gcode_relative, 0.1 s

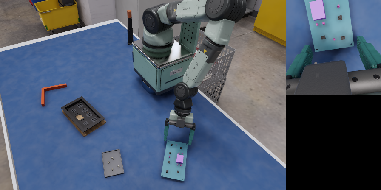R 158 380 798, 29 30 -91, 73 -68 1, 94. Camera 575 795 1602, -37 -62 -69, -86 51 0

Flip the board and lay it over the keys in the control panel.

G91 G1 X-0.4 Y0.8 Z-2.0 A0.5 B0.3 C0.0 S94.0
